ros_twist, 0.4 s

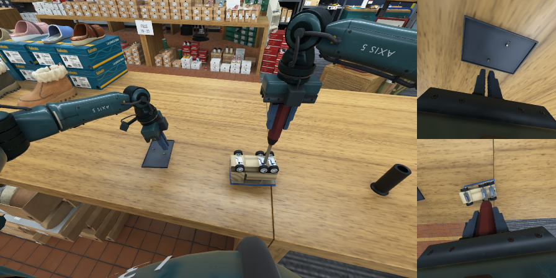R 502 -76 239, 0 0 -100, 18 -98 0, 29. L 538 280 53, 6 -24 -97, 97 25 0, 7. Base. Head 13 42. Camera 110 18 512, 73 16 -67, 22 -98 0

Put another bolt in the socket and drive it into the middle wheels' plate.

right_twist: {linear: {x: 0.000, y: 0.000, z: -0.002}, angular: {x: 0.00, y: 0.00, z: 0.00}}
right_gripper: {position: 0.000}
left_twist: {linear: {x: 0.000, y: 0.000, z: 0.000}, angular: {x: 0.00, y: 0.00, z: 0.00}}
left_gripper: {position: 0.008}
cmd_vel: {linear: {x: 0.000, y: 0.000}, angular: {z: 0.000}}
head: {pan: 0.00, tilt: 0.00}
